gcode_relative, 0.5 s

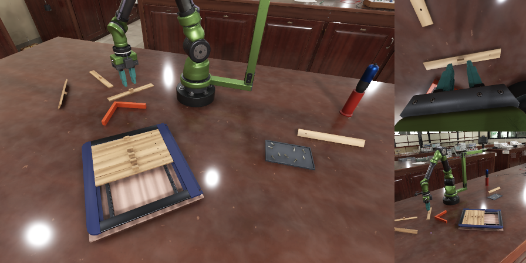R 61 -287 55, 0 1 -100, -83 55 0, 32. Camera 785 231 508, -72 -20 -66, -29 96 2

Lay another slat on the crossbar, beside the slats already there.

G91 G1 X-1.8 Y-0.2 Z-32.0
